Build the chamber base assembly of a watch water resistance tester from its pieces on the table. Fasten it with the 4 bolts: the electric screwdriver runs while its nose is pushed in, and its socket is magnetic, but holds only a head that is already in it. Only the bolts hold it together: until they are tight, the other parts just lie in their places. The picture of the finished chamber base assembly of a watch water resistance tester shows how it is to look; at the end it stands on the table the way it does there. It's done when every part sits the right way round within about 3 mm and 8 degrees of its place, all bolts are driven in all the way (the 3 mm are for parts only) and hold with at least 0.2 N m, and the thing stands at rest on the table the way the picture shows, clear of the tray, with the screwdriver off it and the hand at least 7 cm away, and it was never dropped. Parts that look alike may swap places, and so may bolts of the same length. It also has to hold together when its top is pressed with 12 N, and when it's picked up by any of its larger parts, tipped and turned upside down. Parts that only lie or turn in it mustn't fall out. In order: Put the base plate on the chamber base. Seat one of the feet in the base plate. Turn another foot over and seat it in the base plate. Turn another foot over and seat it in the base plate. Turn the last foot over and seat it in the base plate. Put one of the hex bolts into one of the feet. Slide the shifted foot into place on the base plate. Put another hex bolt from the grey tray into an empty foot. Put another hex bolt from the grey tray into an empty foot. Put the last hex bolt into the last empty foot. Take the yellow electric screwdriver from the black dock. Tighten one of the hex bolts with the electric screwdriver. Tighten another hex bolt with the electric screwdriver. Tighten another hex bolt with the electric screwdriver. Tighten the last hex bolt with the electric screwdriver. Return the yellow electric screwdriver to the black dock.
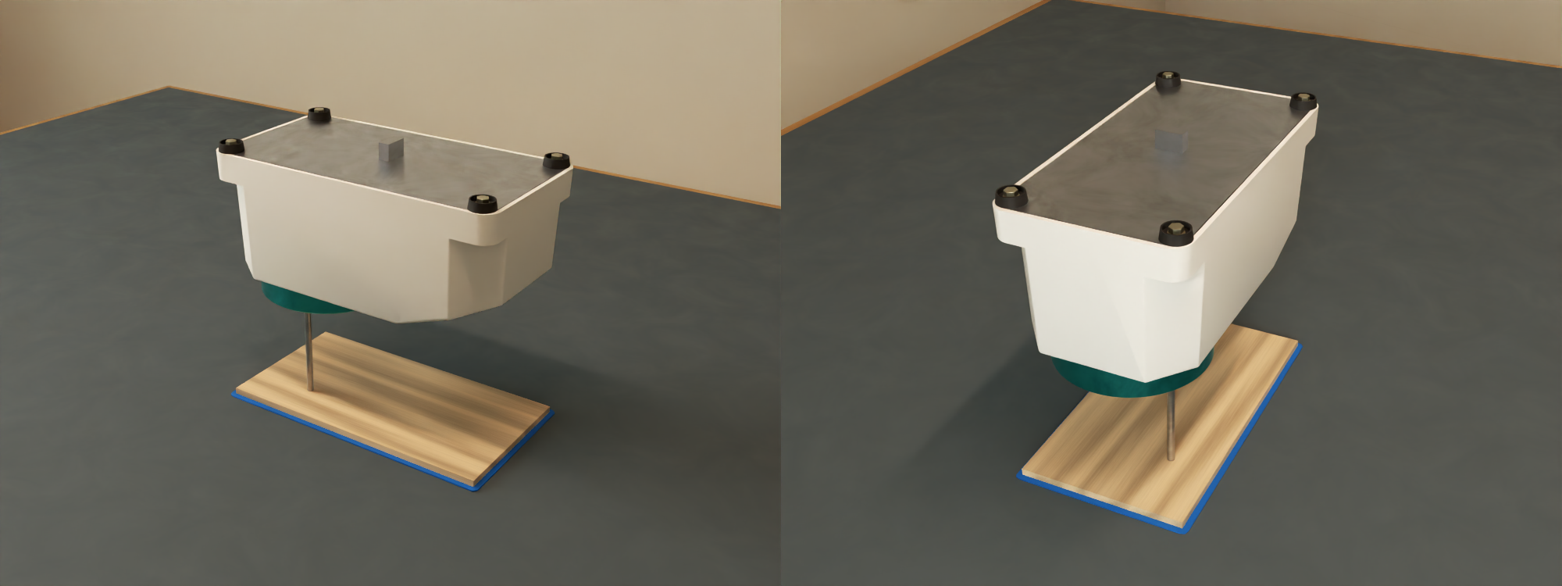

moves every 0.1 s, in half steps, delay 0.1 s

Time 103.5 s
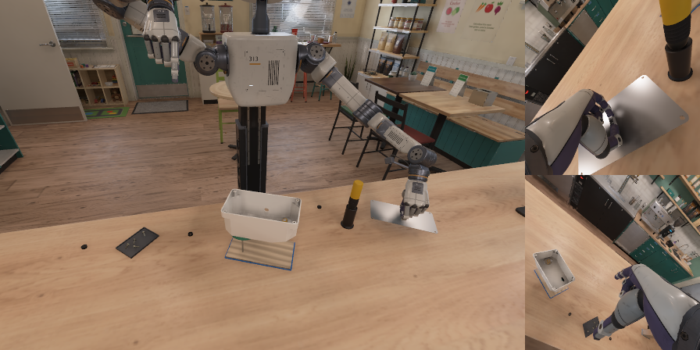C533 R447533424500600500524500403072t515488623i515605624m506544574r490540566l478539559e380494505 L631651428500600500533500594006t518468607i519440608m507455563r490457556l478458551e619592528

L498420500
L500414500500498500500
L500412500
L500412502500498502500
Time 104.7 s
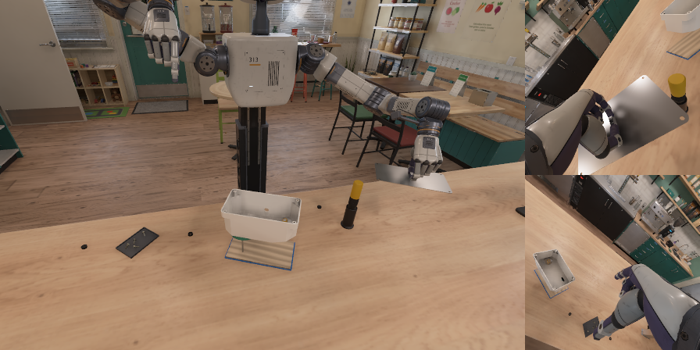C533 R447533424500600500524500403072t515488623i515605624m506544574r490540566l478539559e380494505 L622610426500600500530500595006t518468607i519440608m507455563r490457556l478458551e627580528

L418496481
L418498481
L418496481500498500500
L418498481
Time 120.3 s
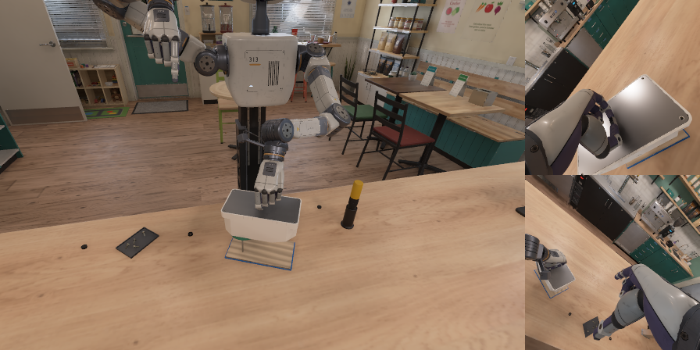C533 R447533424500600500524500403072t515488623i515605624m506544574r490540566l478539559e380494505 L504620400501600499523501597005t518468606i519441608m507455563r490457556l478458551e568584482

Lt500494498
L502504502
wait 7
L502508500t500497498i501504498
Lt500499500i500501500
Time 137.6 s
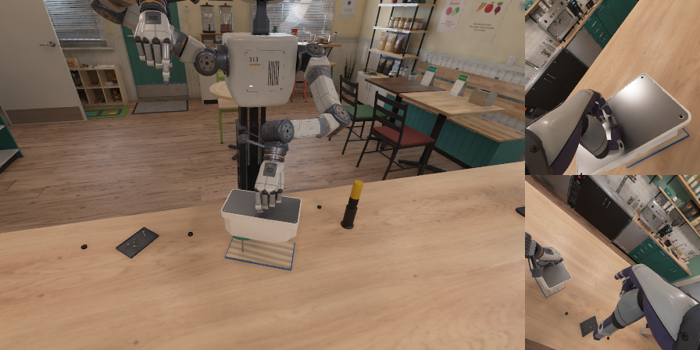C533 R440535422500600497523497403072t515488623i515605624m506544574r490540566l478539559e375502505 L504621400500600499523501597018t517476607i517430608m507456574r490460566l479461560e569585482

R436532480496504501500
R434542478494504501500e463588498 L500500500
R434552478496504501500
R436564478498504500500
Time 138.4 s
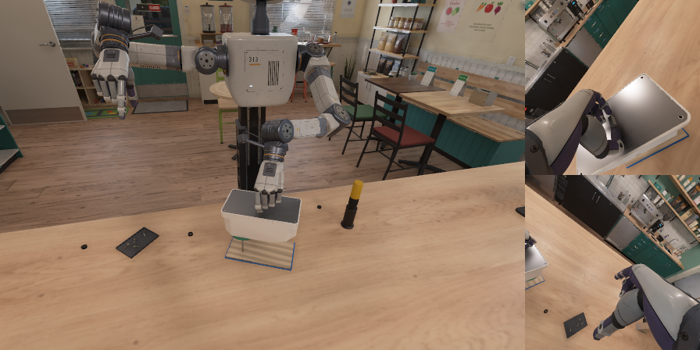C533 R415556413501600493518493402072t515488623i515605624m506544574r490540566l479539559e365538503 L504621400501600499523501597018t517476607i517430608m507456574r490460566l479461560e569585482

R487592480e520612483
R499590482502500502500e529612479
R514590484504498501500e539612478
R522582484504496501500e543598477
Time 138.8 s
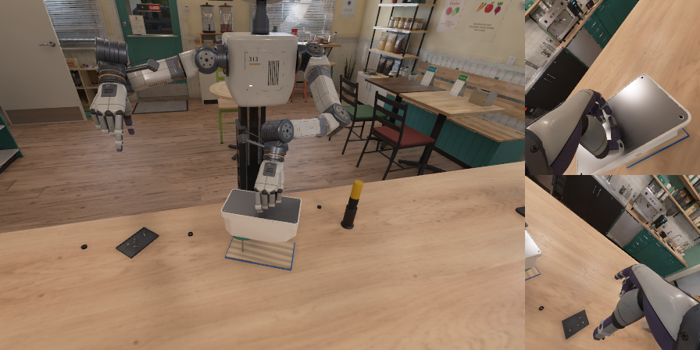C533 R412575409501600495518495402072t515488623i515605624m506544574r490540566l479539559e368564499 L504621400501600499523501597018t517476607i517430608m507456574r490460566l479461560e569585482

R530572485502496502500e547588478
R537568488504496501500e549578480
R539556490502496502500e548566480
R540548494502496502500e544556483
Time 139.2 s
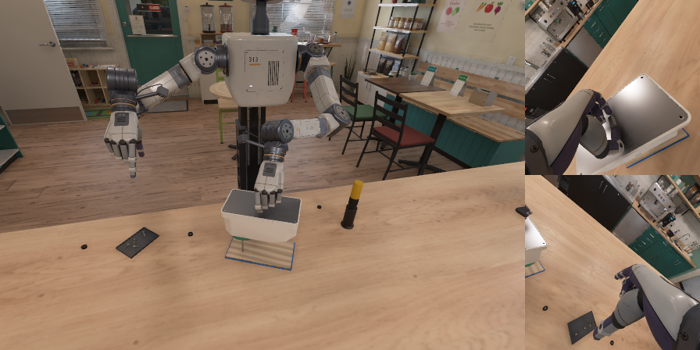C533 R419592406500600498521498402072t515488623i515605624m506544574r490540566l479539559e381586494 L504621400501600499523501597018t517476607i517430608m507456574r490460566l479461560e569585482

R536538494502496502500e540546486
R530528495502496500500e535532488
R522520497502496500500
R512512498e515514496
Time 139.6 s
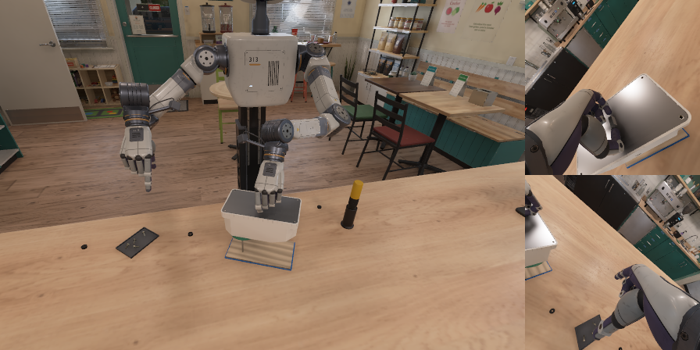C533 R425599405500600499523500403072t515488623i515605624m506544574r490540566l479539559e387593492 L504621400501600499523501597018t517476607i517430608m507456574r490460566l479461560e569585482

hold
hold
R500500500
hold
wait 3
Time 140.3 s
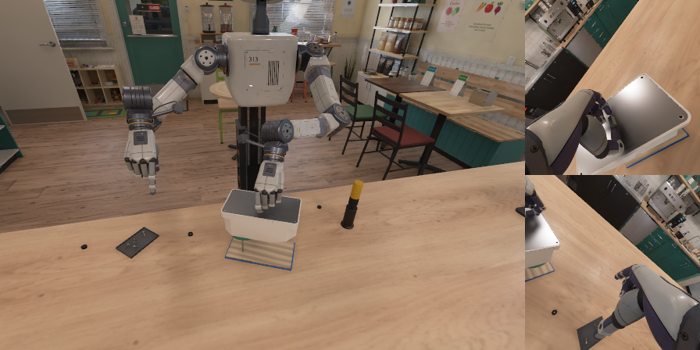C533 R427601405500600500524500403072t515488623i515605624m506544574r490540566l479539559e389594491 L504621400501600499523501597018t517476607i517430608m507456574r490460566l479461560e569585482

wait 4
Rt500503501i500494501
R502506502500494500500t500512501i500483498 L500496500
R505516503500488500500i500484497 L500492500
R507530507500478500500t500511500i500485488 L500486500
R510544511500466500500t500509496i501487485 L500480500
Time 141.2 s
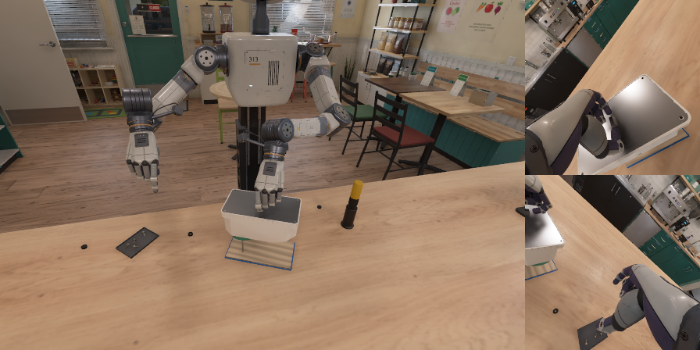C533 R428603405500600500530500405052t515499624i515588621m506544574r490540566l479539559e388595492 L504620400501600499523501597018t517476607i517430608m507456574r490460566l479461560e569584482

R514560514500454500500t500511489i501489488 L505470503
R516574514500444500500t501512484i502490495 L511460508500498500500
R519582515500436498500t501510486i501494499 L525450514
R521588517500432498500t501510492i501496500 L534442521500496500500
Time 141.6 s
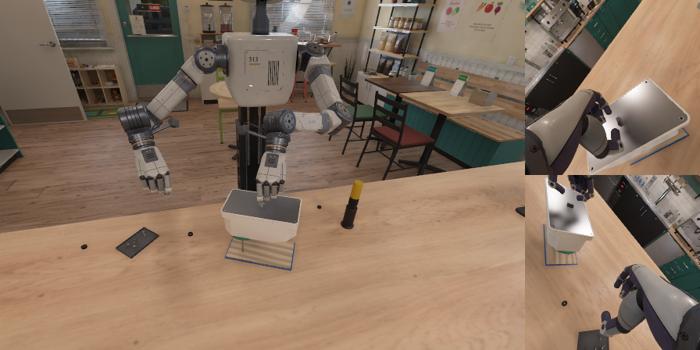C533 R430617408499600500562501421029t516514611i517572608m506544574r490540566l479539559e388597496 L506613402500600499522501598018t517476607i517430608m507456574r490460566l479461560e570583482

R521588517498432498500t499502500i500499499 L545434529500494500500
R523588519498432500500t500504499i501493498m500500498r500501498l500501499 L553428538500494500500
R521588519500430500500t500508498i501489496m500500497r500500497l501500497 L561424541502494500500
R521588519500430500500t501511496i502489496m500500497r500500497l501501497 L563422543502494500500e558472507
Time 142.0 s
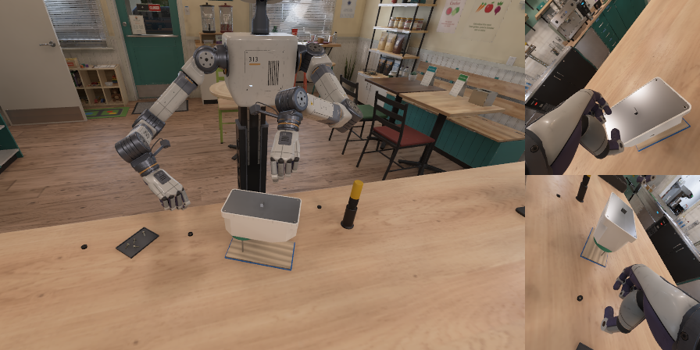C533 R435635412500600500592500460019t516521607i518566606m506544573r490540565l478539559e390599496 L515599408500600498518502598018t517476607i517430608m507456574r490460566l479461560e579580483

R519588517500434500500t500499500i499506502m500500502r500500502l500500501 L565426542502494500500
R519582517500440500500t500498501m500500502r500500502l500500502 L568434546502492500500
R516574514498448500500m500500502r500500502 L573444549502492500500
R514564510498460500500m500500501r500500501l500500501 L577456551502494500500
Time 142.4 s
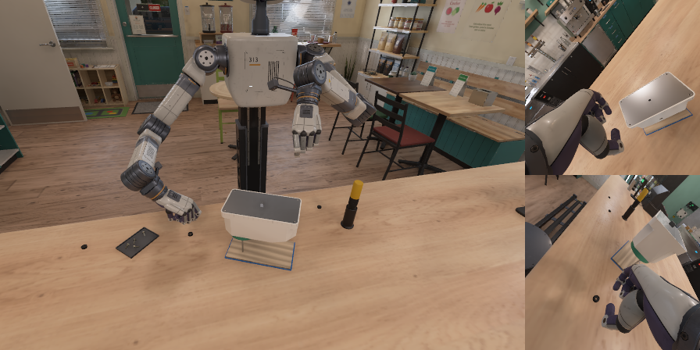C533 R439655416500600500600500510017t517525606i517569608m506544573r490540565l479539559e399602488 L531583419500600498512501599018t517476607i517430608m507456574r490460566l479461560e594575486

R507550507500472500500 L583472554502494500500
R505538505500482500500 L588486559502492500500
R502524502 L589496561502492500500
R502514500500498502500 L591498561502492500500
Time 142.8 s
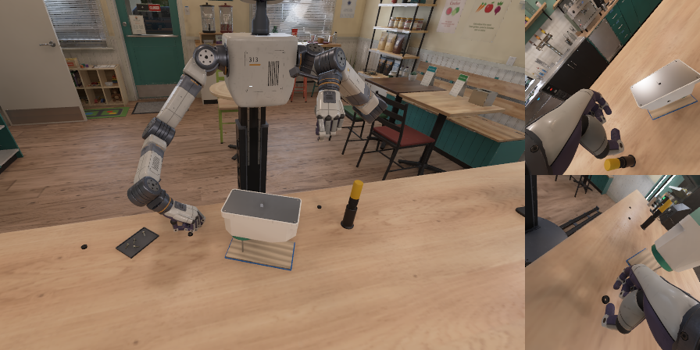C533 R441664417500600500597500524017t517525606i517570608m506544574r490540566l479539559e403603485 L549578431500600499507501600018t517476607i517430608m507456574r490460566l479461560e608576497

L590504559502494500500
L590512557502494500500e568500586
L588522557502492500500
L584530556502492500500
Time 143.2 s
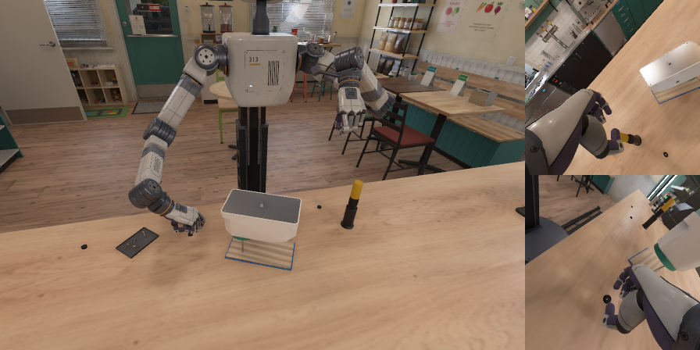C533 R441665417500600500597500525017t517525606i517570608m506544574r490540566l479539559e404603484 L568581443500600499502501600018t517476607i517430608m507456574r490460566l479461560e622576515

L579540554500494500500
L577548553500494500500
L575554549502492500500
L572556547502492500500
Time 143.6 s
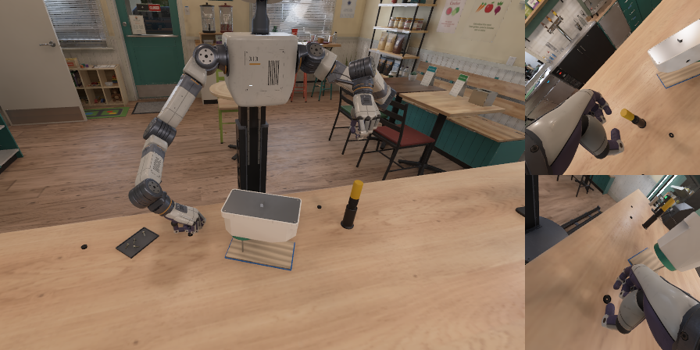C533 R441665417500600500597500524017t517525606i517570608m506544574r490540566l479539559e404603484 L585590455501600500496500600018t517476607i517430608m507456574r490460566l479461560e632575539

L563550541500494500500
L552542534500496500500
L536530525
L525518514500498500500
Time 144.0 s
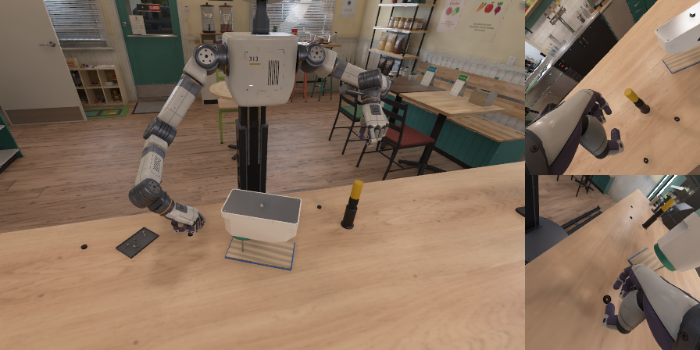C533 R441665417499600500597500524017t517525606i517570608m506544574r490540566l479539559e404603484 L596599462501600500493500600018t517476607i517430608m507456574r490460566l479461560e636568557

L513510506
hold
hold
hold
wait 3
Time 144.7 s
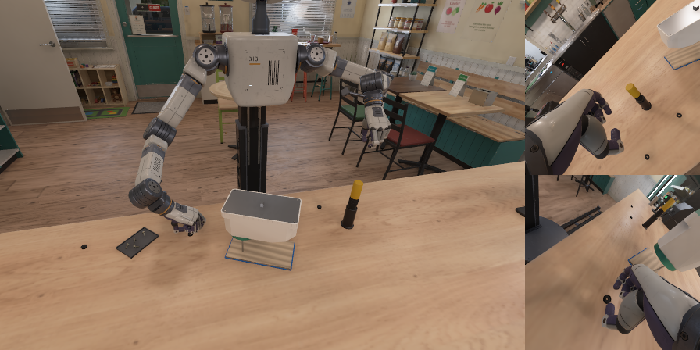C533 R441665417499600500597501524017t517525606i517570608m506544574r490540566l479539559e404603484 L598601463501600500493500600018t517476607i517430608m507456574r490460566l479461560e637566559

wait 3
R500502500
R500504500
R500506500
R500508498
R502510498
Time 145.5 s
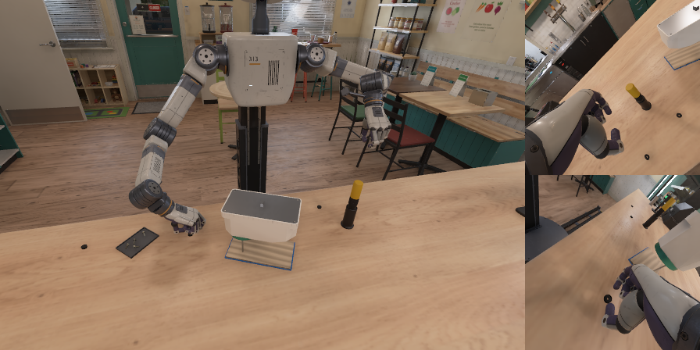C533 R441665417499600500597501524017t517525606i517570608m506544574r490540566l479539559e404603484 L598601463501600500493500600018t517476607i517430608m507456574r490460566l479461560e637567559

R502510498
R502510498
R502510498
R502510500
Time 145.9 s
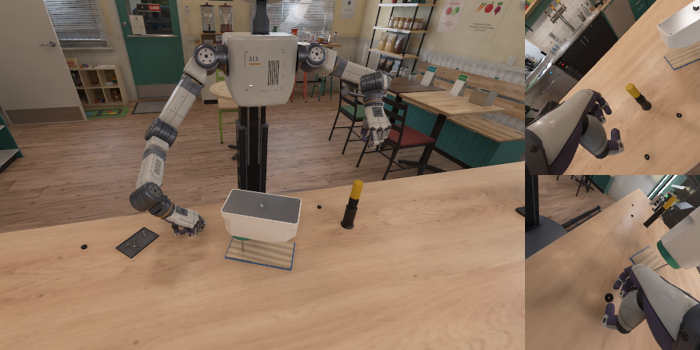C533 R441668416499600500597500524017t517525606i517570608m506544574r490540566l479539559e406603484 L598601463501600500493500600018t517476607i517430608m507456574r490460566l479461560e637567559

R500510500
R500510500
hold
R500504498
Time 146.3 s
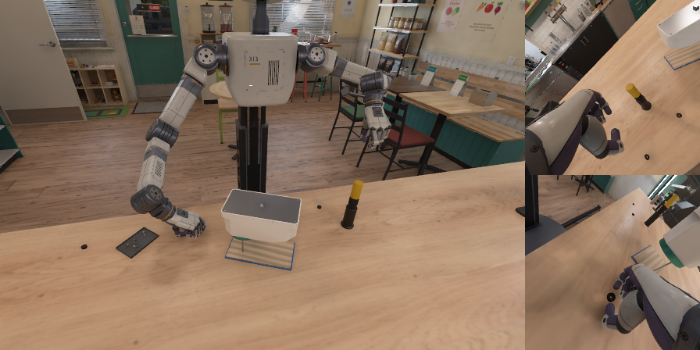C533 R441670416499600500597501525017t517525606i517570608m506544574r490540566l479539559e406604483 L598601463501600500493500600018t517476607i517430608m507456574r490460566l479461560e637567559

R498506498
R498506500
R500500500i500500501
hold
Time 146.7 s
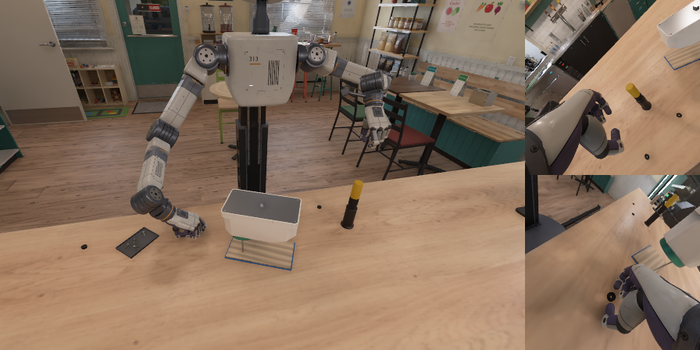C533 R441670416500600500597500525017t517525606i517570607m506544574r490540566l479539559e407604483 L598601463501600500493500600018t517476607i517430608m507456574r490460566l479461560e637567559

Ri500500501
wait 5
Rt501505500i501495500
hold
Ri501495500
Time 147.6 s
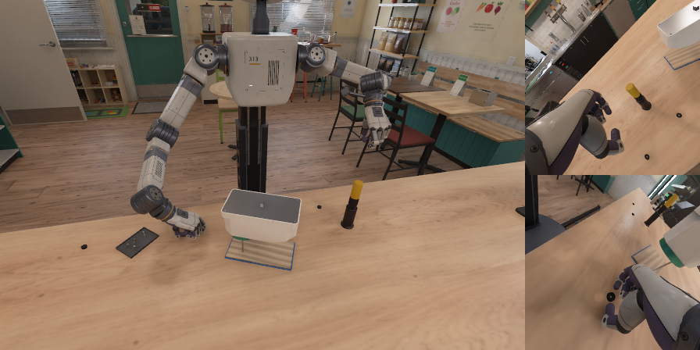C533 R441670416499600500597500524015t517526606i517568608m506544574r490540566l479539559e406604483 L598601463501600500493500600018t517476607i517430608m507456574r490460566l479461560e637567559

Ri500495500
Rt500501500i500495500
Rt500502500i500495500
Rt500503500i501495500
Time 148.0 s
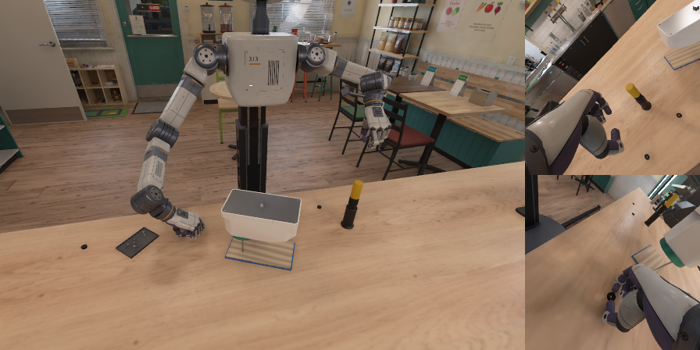C533 R441670416499600500597501524007t518530606i518561608m506544574r490540566l479539559e406604483 L598601463501600500493500600018t517476607i517430608m507456574r490460566l479461560e637567559

Rt500504500i501495500
Rt500500499i500499499
R498502500t500502498i500498498m500500497r500500497l500500498
hold
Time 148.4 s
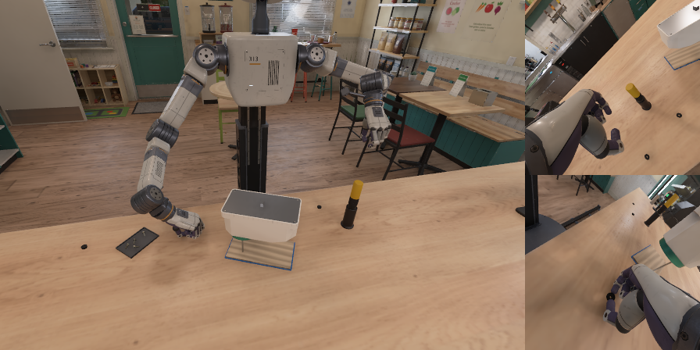C533 R441670416499600500597501524005t517531606i518559608m506544574r490540566l479539559e406604483 L598601463501600500493500600018t517476607i517430608m507456574r490460566l479461560e637567559

Rt500503499i500497499m500500497r500500497l501500497
Rm500500497r500500497
Rm500500497r500500497l500500498
Rm500500497l500501498
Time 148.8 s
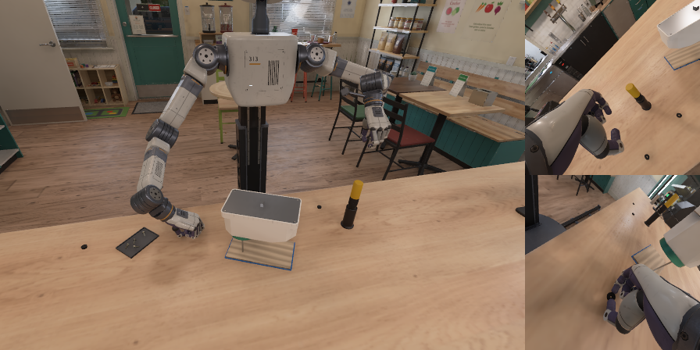C533 R441670416499600500597501524005t517532606i518560608m506544570r490540562l479539556e406604483 L598600463501600500493500600018t517476607i517430608m507456574r490460566l479461560e637567559

Rr500501498
Rm500500498l500501499
hold
Rr499501499l500500499
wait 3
Ri501496498
Rt501502499
R500500500
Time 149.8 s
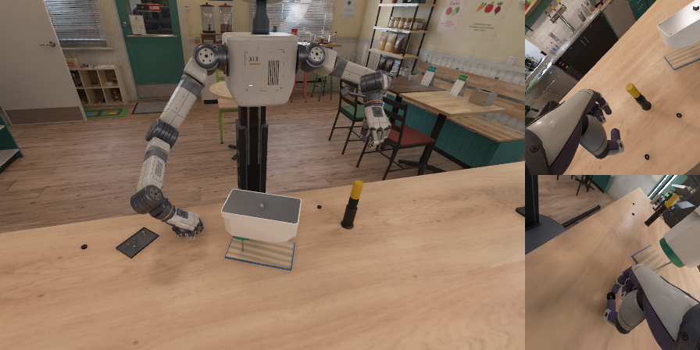C533 R441670416499600500597501524004t517532606i518560608m506544566r490542559l479540553e406604483 L598600463501600500493500600018t517476607i517430608m507456574r490460566l479461560e637567559

R500496500
R498490500t500502499
R496486501
R498476500500502498500
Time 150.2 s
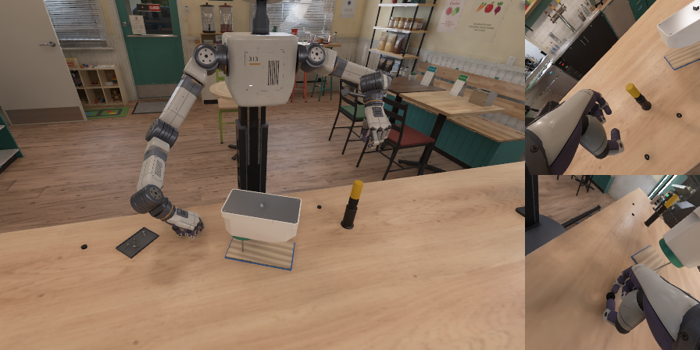C533 R441669416499600500597501525004t518532607i518560608m506544566r490542559l479540553e406604483 L598601463501600500493500600018t517476607i517430608m507456574r490460566l479461560e637567559

R500464500500506498500
R504450497500514500500
R507438495500522500500
R513424492500530500500
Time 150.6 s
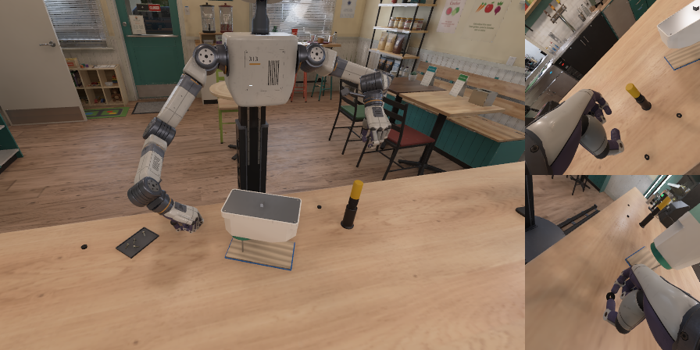C533 R441660416500600500598500517004t518532607i518560608m506544566r490542559l479540553e401602486 L598601463501600500493500600018t517476607i517430608m507456574r490460566l479461560e637567559

R517410491500538500500
R519402489500542500500
R520398487500546500500
R520398485500548500500
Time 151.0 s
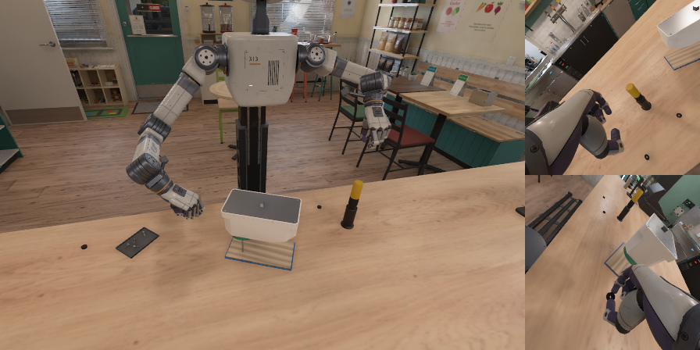C533 R445641413499600499599501490004t518532607i518559608m506544566r490542559l479540553e396600489 L598600463500600500493500600018t517476607i517430608m507456574r490460566l479461560e637567559

R520396485500548498500
R525404482500548498500
R535416478502548500500
R548432472502548500500
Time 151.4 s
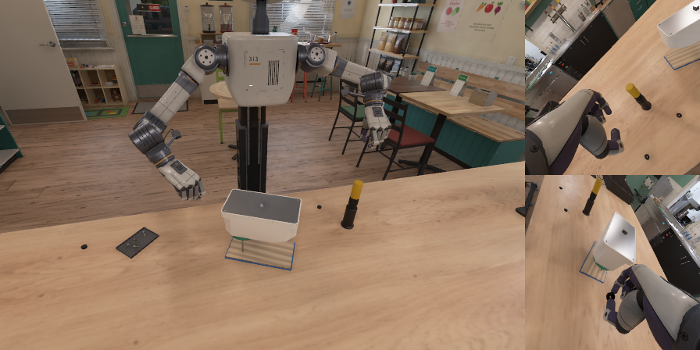C533 R449620410500600499590500456004t518532607i518559608m506544566r490542559l479540553e395597487 L598600463501600500493500600018t517476607i517430608m507456574r490460566l479461560e637567559

R559450464500548500500
R568474459500546500500
R576492454500546500500
R572508456500540500500
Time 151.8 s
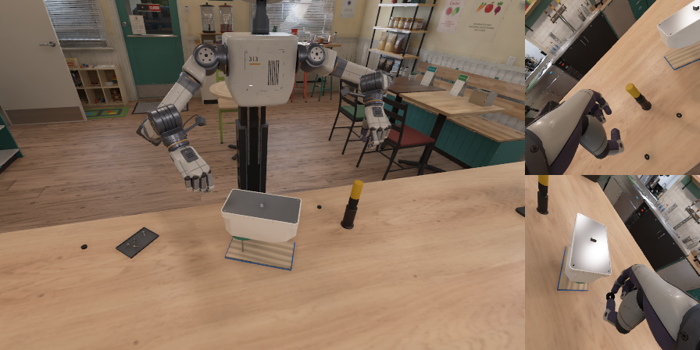C533 R462611402499600500570500428004t518532607i518559608m506544566r490542559l479540553e405599478 L598600463501600500493500600018t517476607i517430608m507456574r490460566l479461560e637567559

R565518461498534500500
R546526472498526500500
R532528483498518500500
R519524491500510500500
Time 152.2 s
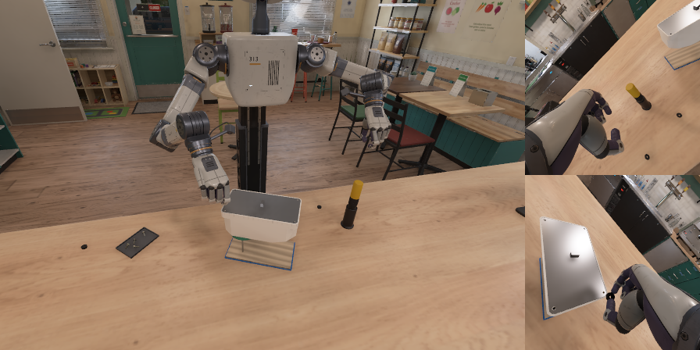C533 R474615395499600499551500414004t518532607i518559608m506544566r490542559l479540553e416601474 L598601463501600500493500600018t517476607i517430608m507456574r490460566l479461560e637567559

R508522497
R502514500
R500510500
R500504500
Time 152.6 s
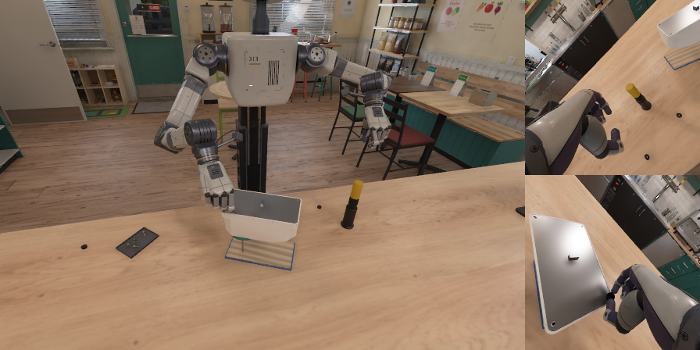C533 R476618394499600500549500413004t518532607i518559608m506544566r490542559l479540553e417602474 L598601463501600500493500600018t517476607i517430608m507456574r490460566l479461560e637567559

hold
hold
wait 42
Ri500496499
hold
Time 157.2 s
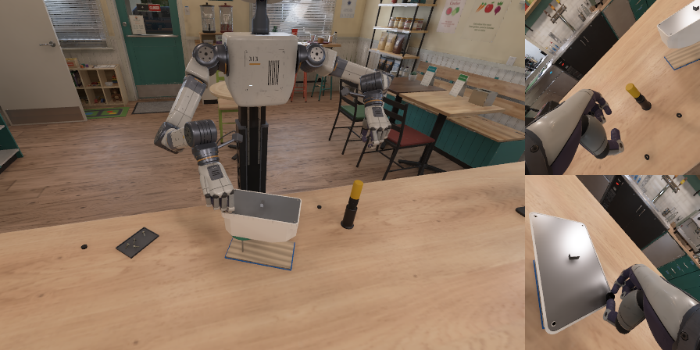C533 R476619394499600500549500413004t518532607i518559608m506544566r490542559l479540553e417603474 L598601463501600500493500600018t517476607i517430608m507456574r490460566l479461560e637567559

hold
hold
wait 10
Ri501496498
hold
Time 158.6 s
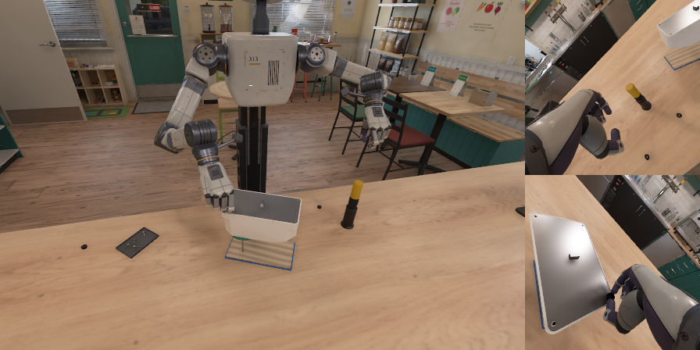C533 R476619394499600500549500413004t518532607i518559608m506544566r490542559l479540553e417603474 L598601463501600500493500600018t517476607i517430608m507456574r490460566l479461560e637567559

hold
hold
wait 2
R498502498
R497504496
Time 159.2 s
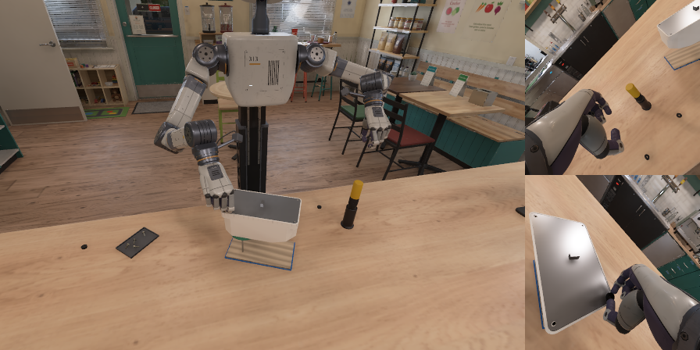C533 R476619394499600500549500413004t518532607i518559608m506544566r490542559l479540553e417603474 L598601463501600500493500600018t517476607i517430608m507456574r490460566l479461560e637567559

R497506496
R499506496
R499506496
R500504498
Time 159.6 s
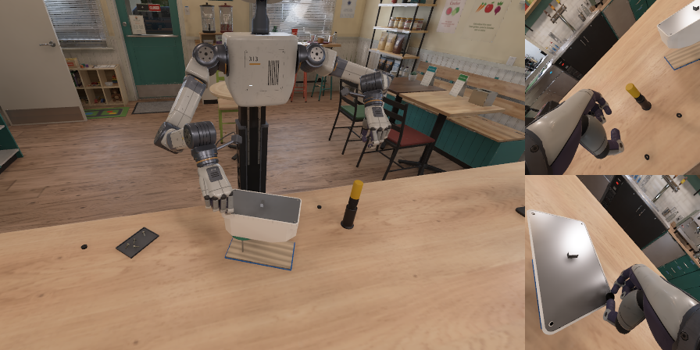C533 R476620393499600500549500413004t518532607i518559608m506544566r490542559l479540553e417603474 L598601463501600500493500600018t517476607i517430608m507456574r490460566l479461560e637567559

R500504500
R500504500
R500506500
R500500500
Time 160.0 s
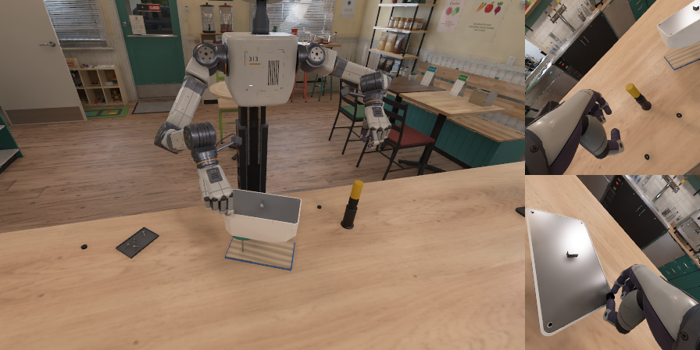C533 R476621393499600499549500413004t518532607i518559608m506544566r490542559l479540553e417603475 L598600463501600500493500600018t517476607i517430608m507456574r490460566l479461560e637567559

hold
hold
hold
hold
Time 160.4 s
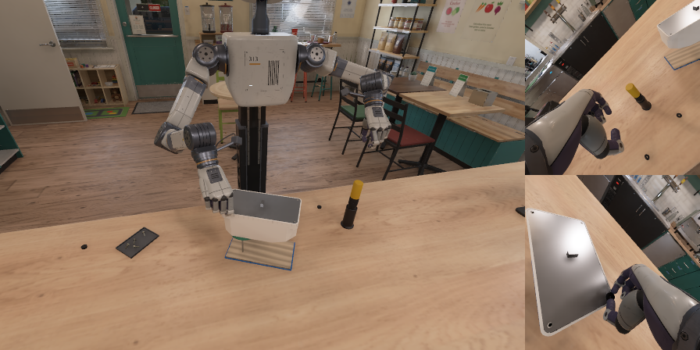C533 R476621393499600500549500413004t518532607i518559608m506544566r490542559l479540553e417603474 L598601463501600500493500600018t517476607i517430608m507456574r490460566l479461560e637567559

hold
hold
hold
hold
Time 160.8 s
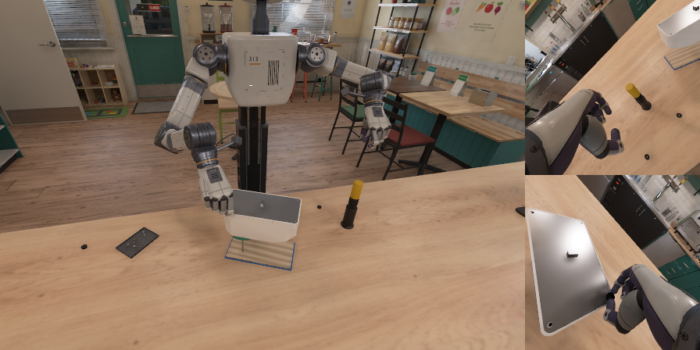C533 R476621393499600500549500413004t518532607i518559608m506544566r490542559l479540553e417603474 L598601463501600500493500600018t517476607i517430608m507456574r490460566l479461560e637567559

hold
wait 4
Rt500501500i500498499
Rt500499500i500501500
Rt500497501i500503500
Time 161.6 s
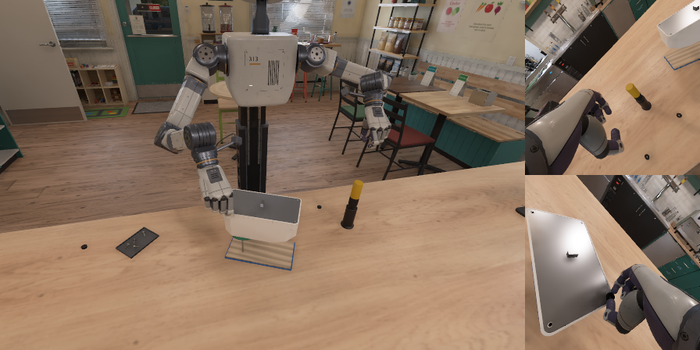C533 R476621393499600500549500413004t518532607i518559608m506544566r490542559l479540553e417603474 L598601463501600500493500600018t517476607i517430608m507456574r490460566l479461560e637567559

Rt500495501i500505500
Rt500493501i499508500m500500503r500500502l500500502
Rt500496500m500500505r500500503l500499504
Rt499499499m500500506r500500503
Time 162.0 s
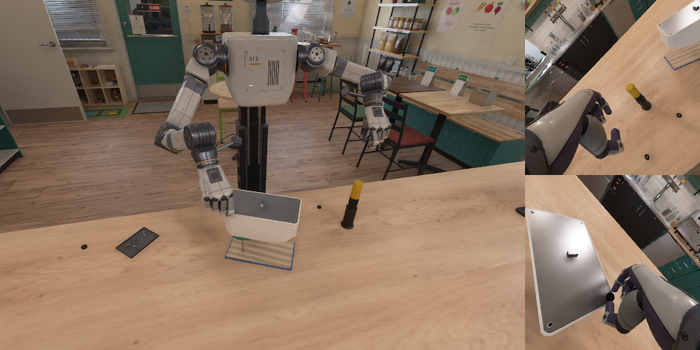C533 R476621393499600500549500413012t518527608i518564608m506544567r490542559l478540554e417603474 L598601463501600500493500600018t517476607i517430608m507456574r490460566l479461560e637567559

Rm500500505l501499503
Ri500500499r500500502
Rr500500502l500500502
Rr500500502
